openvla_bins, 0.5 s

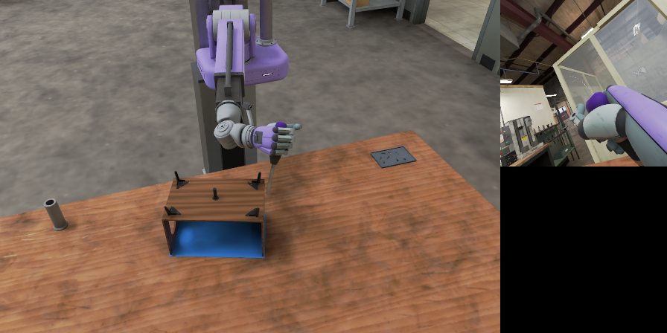R 140 -85 1111, 100 4 4, 3 14 -99, 0, tips 36 65 102, 19 31 74, 6 29 74, -8 26 69, -20 27 70. Base. Camera 1031, -3 -77 -64

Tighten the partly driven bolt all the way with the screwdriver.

110 108 147 152 83 83 0 128 128 128 128 128 128 127 127 127 128 128 128 128 128 128 128 128 128
